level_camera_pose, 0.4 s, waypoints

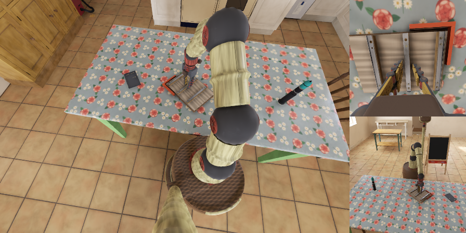R 95 811 620, 0 100 1, -66 0 75, 30. Base. Camera 1623, 0 91 40, 100 0 0
R524703405500600501434500575030 B500500500

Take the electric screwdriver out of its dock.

R524694405500600501436499577030
